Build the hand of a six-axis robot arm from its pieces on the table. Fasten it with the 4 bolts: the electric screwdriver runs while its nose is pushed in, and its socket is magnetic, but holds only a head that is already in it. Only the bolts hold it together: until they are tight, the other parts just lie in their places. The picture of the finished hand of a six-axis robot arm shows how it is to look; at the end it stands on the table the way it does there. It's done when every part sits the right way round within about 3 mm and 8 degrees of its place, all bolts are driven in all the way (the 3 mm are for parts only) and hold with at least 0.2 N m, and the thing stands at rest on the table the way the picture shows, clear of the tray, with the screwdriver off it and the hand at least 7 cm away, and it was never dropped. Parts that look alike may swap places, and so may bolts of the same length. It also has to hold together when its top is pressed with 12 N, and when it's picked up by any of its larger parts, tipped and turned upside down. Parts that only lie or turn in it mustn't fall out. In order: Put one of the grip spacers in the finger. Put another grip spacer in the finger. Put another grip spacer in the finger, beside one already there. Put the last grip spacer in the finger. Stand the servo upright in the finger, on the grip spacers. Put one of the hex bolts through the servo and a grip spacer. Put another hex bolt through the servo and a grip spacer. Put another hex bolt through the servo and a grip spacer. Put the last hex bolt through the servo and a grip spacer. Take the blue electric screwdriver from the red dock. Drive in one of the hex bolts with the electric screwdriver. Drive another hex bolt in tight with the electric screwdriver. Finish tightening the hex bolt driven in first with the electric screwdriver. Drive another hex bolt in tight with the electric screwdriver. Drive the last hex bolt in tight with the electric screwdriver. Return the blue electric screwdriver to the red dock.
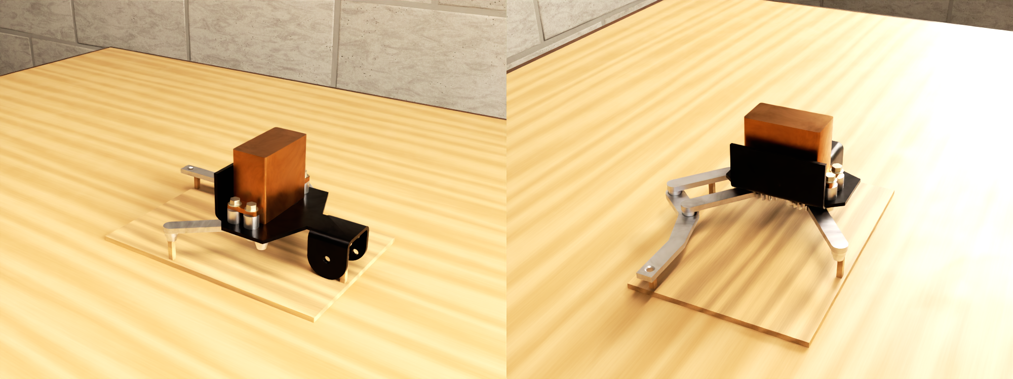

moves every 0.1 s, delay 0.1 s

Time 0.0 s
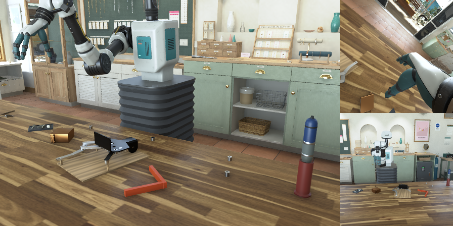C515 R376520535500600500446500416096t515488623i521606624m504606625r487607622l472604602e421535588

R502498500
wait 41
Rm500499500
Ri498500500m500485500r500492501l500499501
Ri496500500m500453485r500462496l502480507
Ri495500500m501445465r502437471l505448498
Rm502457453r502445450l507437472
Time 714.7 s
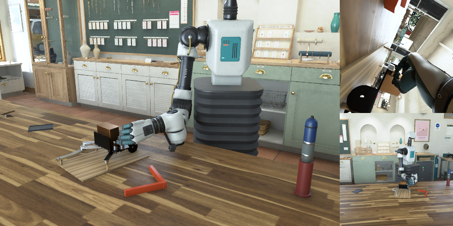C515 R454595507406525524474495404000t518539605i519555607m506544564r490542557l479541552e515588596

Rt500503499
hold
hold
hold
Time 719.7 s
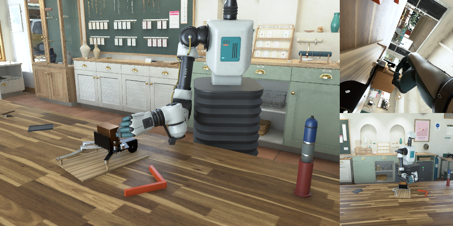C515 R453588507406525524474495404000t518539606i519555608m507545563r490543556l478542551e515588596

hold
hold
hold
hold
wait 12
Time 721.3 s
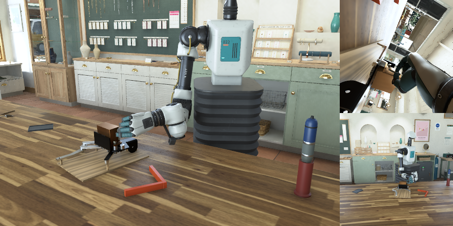C515 R453588507406525524474495404000t518539606i519555608m507545563r490543556l478542551e515588596

hold
hold
hold
hold
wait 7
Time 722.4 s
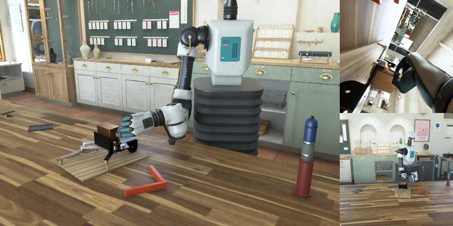C515 R453588507406525524474495404000t518539606i519555608m507545563r490543556l478542551e515588596

hold
hold
hold
hold
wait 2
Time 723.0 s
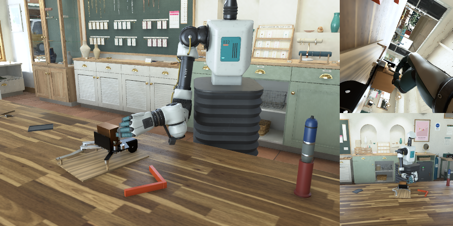C515 R453588507406525524474495404000t518539606i519555608m507545563r490543556l478542551e515588596

hold
hold
hold
hold
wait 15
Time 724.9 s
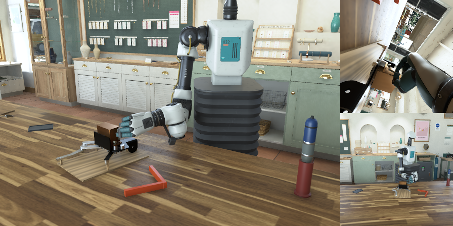C515 R453588507406525524474495404000t518539606i519555608m507545563r490543556l478542551e515588596

hold
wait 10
R501497501
R502491500i501496498
R504481498t501503498m500499501r500500501l500500501
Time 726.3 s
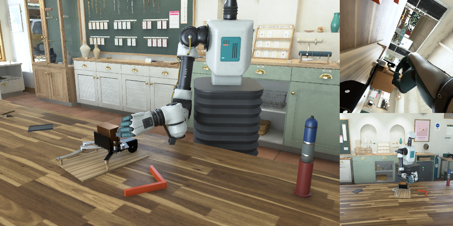C515 R454587507406525524474495404000t518539606i519555608m507545563r490543556l478542551e515588595

R506471497i501497498
R508464497500499499500
R512468498500498495500t500503498m500500501r500499501
R515479500500497492500l501499501
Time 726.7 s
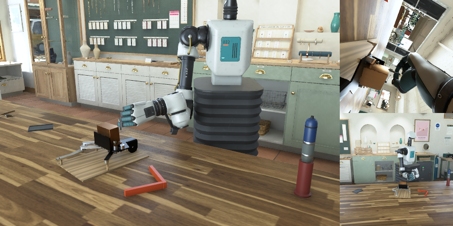C515 R457575506407528522476496403000t518539606i519555608m507544564r490543557l478542552e518587591

R518492504500496488500m500500502r500499501
R519503506501495485500r500500501
R521509508501494483500t500503499
R521510508501494482500
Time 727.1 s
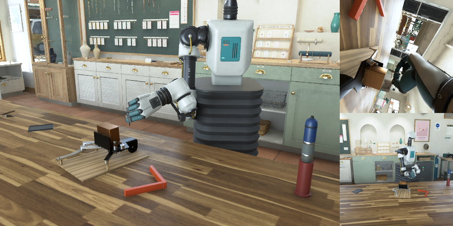C515 R464576507413546516482502402000t518539606i519555608m507544566r490542558l479541553e524587591

R521510508501494481500l500500501
R520510507501493481500
R520511507501493482500
R521511508501494482500
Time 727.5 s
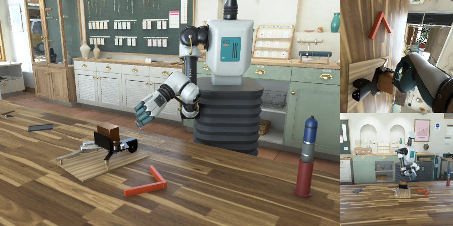C515 R473582510427568509493506400000t518539606i519555608m507544566r490542558l479541553e525588593

R521512508501494482500
R519512507501494482500
R520512507501494481500
R521512508501494481500
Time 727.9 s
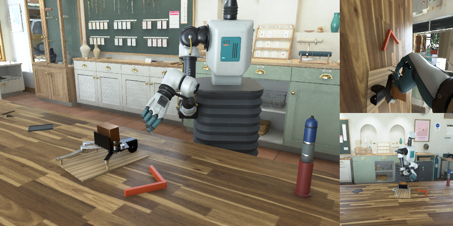C515 R482588513446584505504508400000t518539606i519555608m507544566r490542558l479541553e522588596

R522512508501494482500
R521513508501494482500
R520513508501493481500
R519511507501493481500
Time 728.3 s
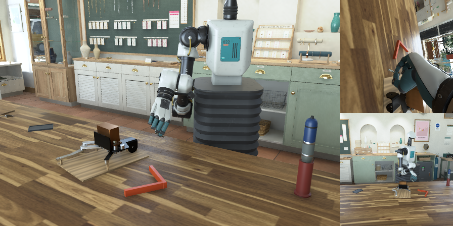C515 R492595516470595502516508402000t518539606i519555608m507544566r490542558l479541553e512588603

R519511507501494481500
R520512507501494482500
R520512506500494483500
R518511504500495484500t500503498
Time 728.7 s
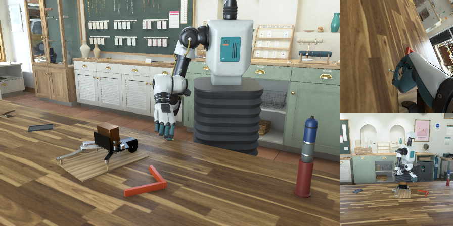C515 R500600519494600502526504404000t518539606i519555608m507544566r490542558l479541553e499586611

R514509503501496486500
R510506502500497490500
R507503501500498494500
hold
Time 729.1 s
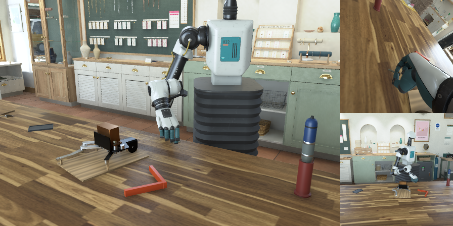C515 R505604520509599504531500405000t518539606i519555608m507544566r490542558l479541553e492583615

R501499500
hold
hold
hold
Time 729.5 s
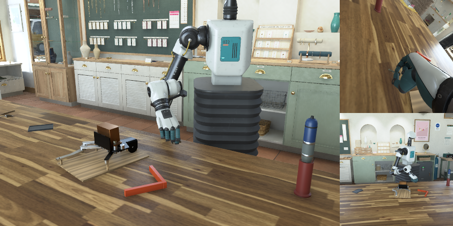C515 R505604520510599504531500405000t518539606i519555608m507544566r490542558l479541553e491582616

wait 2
Ri500498499
hold
R501505500
R502513501
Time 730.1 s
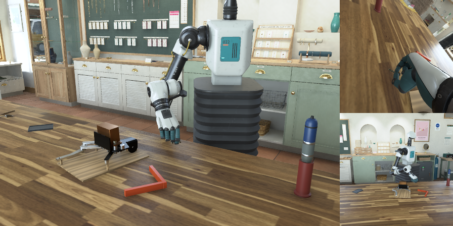C515 R505604520510599503532500405000t518539606i519555608m507544566r490542558l479541553e492583616

R502518501
R502518500
R501517500
R501514500
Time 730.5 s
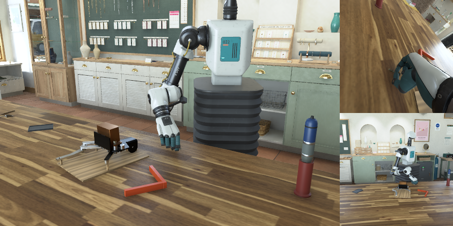C515 R506612520510599504532500405000t518539606i519555608m507544566r490542558l479541553e496584618

R501509500
hold
hold
hold
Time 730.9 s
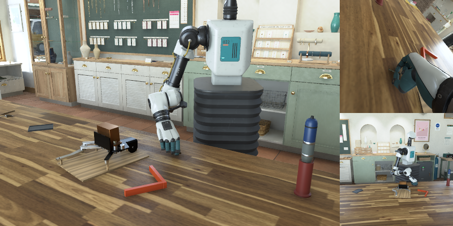C515 R506615520510599504531500405000t518539606i519555608m507544566r490542558l479541553e497585618

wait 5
R501500500
R501501500
R501502500
R501503500
R501504501
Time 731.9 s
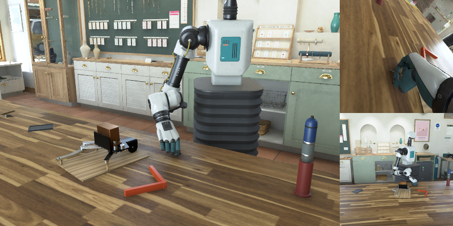C515 R506616520510599504531500405000t518539606i519555608m507544566r490542558l479541553e498585618

R501498500t501503499
R501498500
hold
hold
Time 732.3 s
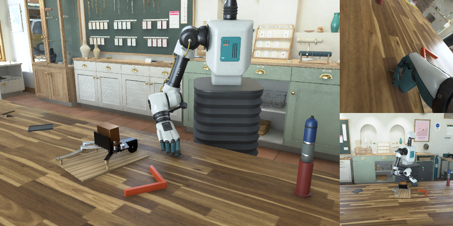C515 R506616520510599504531500405000t518539606i519555608m507544566r490542558l479541553e498585618

hold
hold
hold
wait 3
R501499501t500501499i500499499
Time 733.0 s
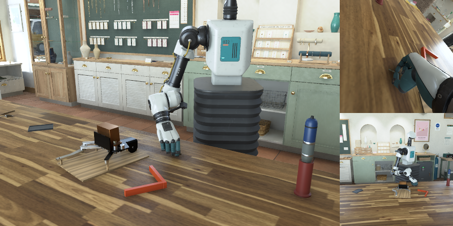C515 R506616520510599504531500405000t518539606i519555608m507544566r490542558l479541553e498585618

Rt500500499i500499500
Rt500498500i500502500
Rt500495500i500505500
Rt500495501
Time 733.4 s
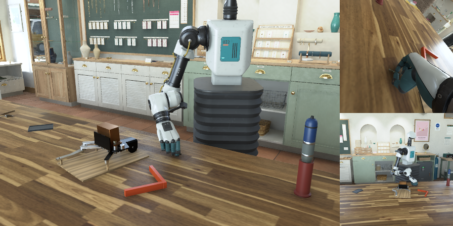C515 R506616520510599504531500405000t518538606i519557608m507544566r490542558l479541553e498585618

Ri499504500m500500502r500500502l500500501
Rm500499505r500499505l500498503
Rt499499500m500500506r500499505l500499504
R501498500m500500505r500499505l500499504
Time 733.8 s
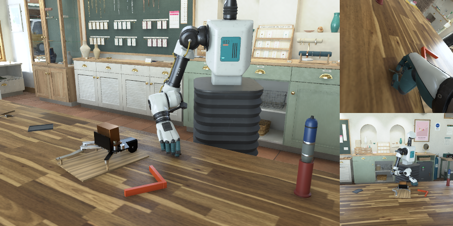C515 R506616520510599504531500405003t518534607i518561608m507544570r490541562l479539556e498585618

R501496500m500499503r500499503l500500503
R501493500t500499500m500500502r500499502
R501488500m500500502l500500501
R501483500r500500501
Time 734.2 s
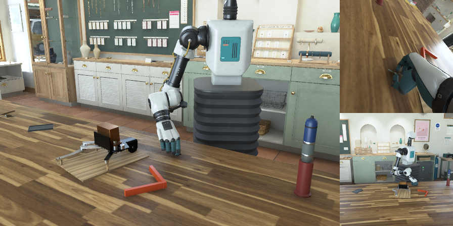C515 R506614520510599504531500405004t517533606i518561608m507543573r490540565l479539559e497585618

R502479499
R501477499
R500479500
R500485500
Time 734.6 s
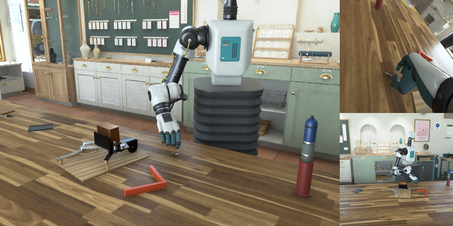C515 R506605520510599503531500405005t517533606i518561608m507544574r490540566l479539559e493583616

R500492500
R501497500
hold
hold
hold
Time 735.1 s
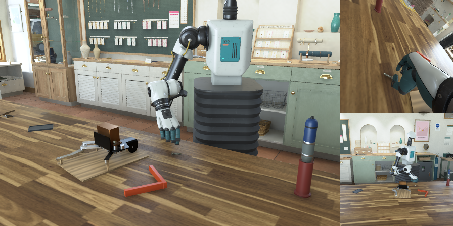C515 R506604520510599504531500405005t517533606i518561608m507544574r490540566l479539559e492583616

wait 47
Rt502503500i500504503
Rt507514500i500514511m500499498r500500499
Rt512530495i504528516m500498495r500499497l500499499
Rt513535492i510542510m499497491r500499496l500499497
Rt509529490i509529504m499498493r500499496l499499496
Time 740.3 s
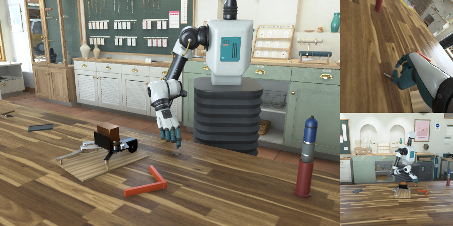C515 R506604520510599504531500405000t528558604i521590624m506542569r490540564l479538558e492583616

Ri507518498m499499495r500499497
Rt502509495i503508498r500499498l500499498
Rt501506496i502505498r500499497
hold
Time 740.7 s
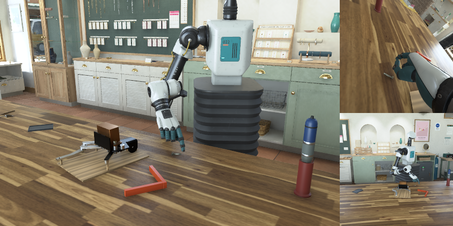C515 R506604520510599504531500405000t533576596i528609622m505541564r490538560l479538555e492583616

hold
hold
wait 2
R498496499500501502500
R494493498500504505500
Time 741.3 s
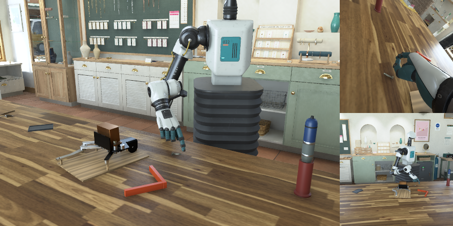C515 R505603520509600504531501405000t533578594i529610621m505541564r490538559l479537555e492583615

R489489497501507508500
R485485496502509510500
R482482494502511512500
R481482494501512513500
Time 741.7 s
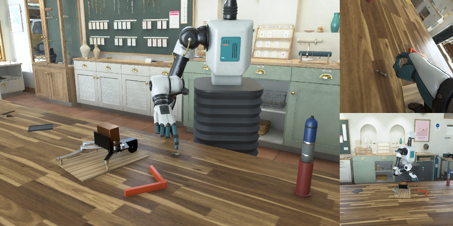C515 R498598518496600505518505402000t533578594i529610621m505541564r490538559l479537555e497585609

R480483494502512514500
R481483495502512514500
R481483495502512514500
R480482496502512514500
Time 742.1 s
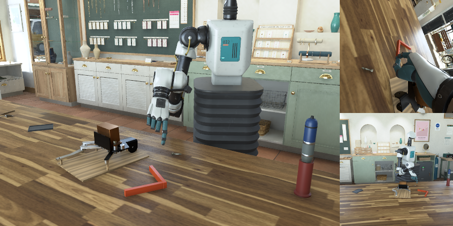C515 R489591516479597509499509400000t533578594i529610621m505541564r490538559l479537555e507587599

R480482497502512514500
R480482496503512515500
R480483496503512515500
R480483495502512514500
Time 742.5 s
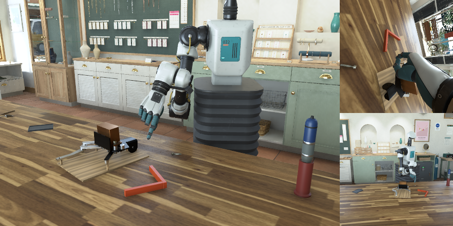C515 R480584515462591517480510403000t533578594i529610621m505541564r490538559l479537555e514586589

R482484496502512513500
R484485496502510512500
R487488496501508510500
R490491497501506507500
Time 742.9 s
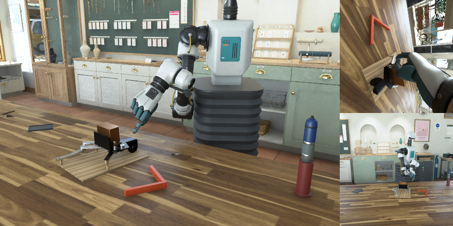C515 R472579513451583526464508407000t533578594i529610621m505541564r490538559l479537555e517584582

R494494499500503504500
R498497500500501502500
R501498501
hold
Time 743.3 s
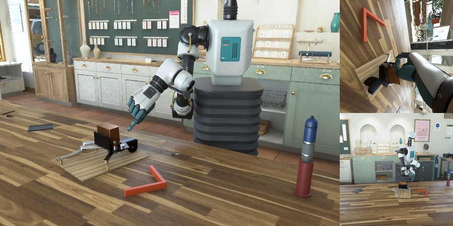C515 R470578512449581528461507408000t533578594i529610621m505541564r490538559l479537555e517584580

hold
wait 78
R501504501
R501513501
R499520502500501500500
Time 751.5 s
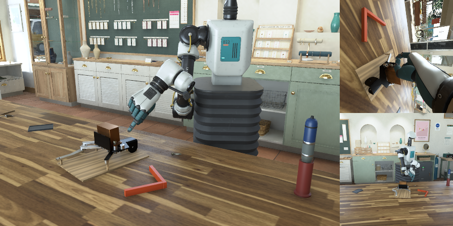C515 R470580512449581528461507408000t533578594i529610621m505541564r490538559l479537555e517584582

R498523502
R497520503
R496515504
R496511506
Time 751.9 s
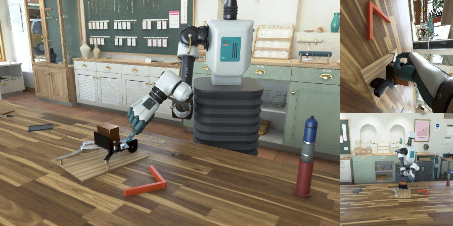C515 R468589513449581528460507409000t533578594i529610621m505541564r490538559l479537555e515586588

R496511506
R496510506
R496509505
R496507504
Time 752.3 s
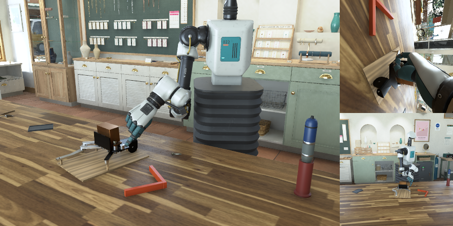C515 R466594516449581528460507408000t533578594i529610621m505541564r490538559l479537555e513587593

R497504504
R498501503
hold
hold
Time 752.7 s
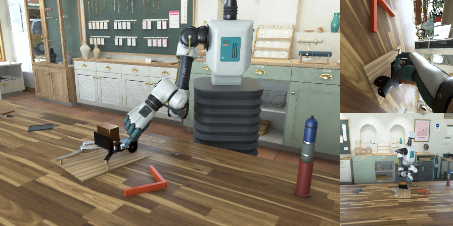C515 R465596516449581528460507408000t533578594i529610621m505541564r490538559l479537555e511587595

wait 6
R500498502
hold
R500498502
R500498502
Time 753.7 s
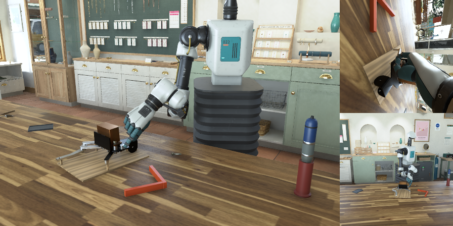C515 R465596517449581528460507408000t533578594i529610621m505541564r490538559l479537555e511587595

R499498502
R499499502
R499499502
hold
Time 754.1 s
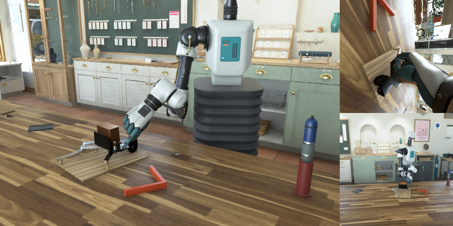C515 R464596517449581528460507409000t533578594i529610621m505541564r490538559l479537555e510587596

R500498502
R500499502
R499499502
R499498502
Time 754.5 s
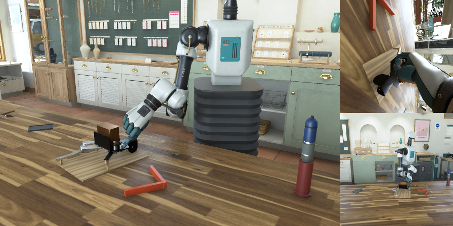C515 R463596518449581528460507408000t533578594i529610621m505541564r490538559l479537555e509587596

R500498503
R500499502
hold
hold
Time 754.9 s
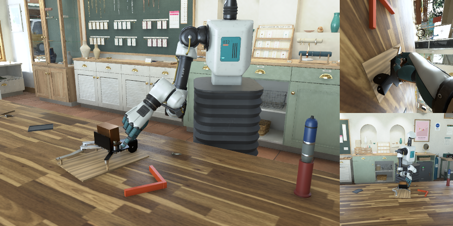C515 R463596519449581528460507408000t533578594i529610621m505541564r490538559l479537555e508587597

R501498501
hold
hold
hold
hold
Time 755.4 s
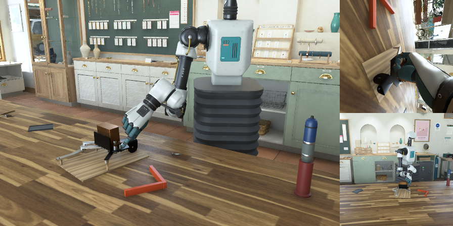C515 R463596519449581528460507408000t533578594i529610621m505541564r490538559l479537555e508587597

hold
R502498500
R503498499
R505498497
R505498497
R504498498
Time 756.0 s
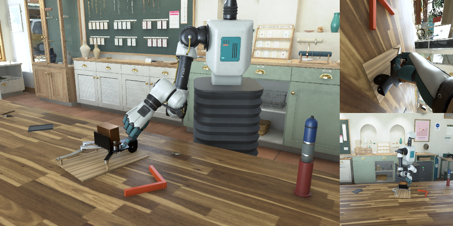C515 R464596518449581528460507409000t533578594i529610621m505541564r490538559l479537555e510587596

hold
hold
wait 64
R501497500
R503489498
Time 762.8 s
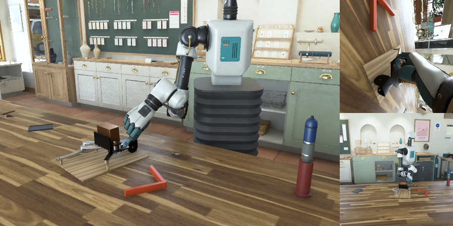C515 R464595517449581528460507408000t533578594i529610621m505541564r490538559l479537555e510587596

R506480496
R508474495
R508473494
R507476494
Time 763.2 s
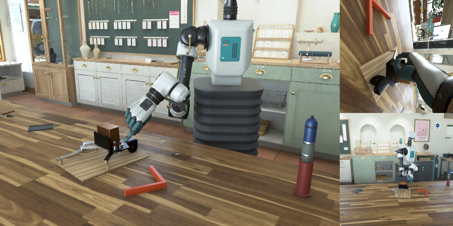C515 R467586515449581528460507408000t533578594i529610621m505541564r490538559l479537555e513586589

R506482496
R504490499
R502495500
hold
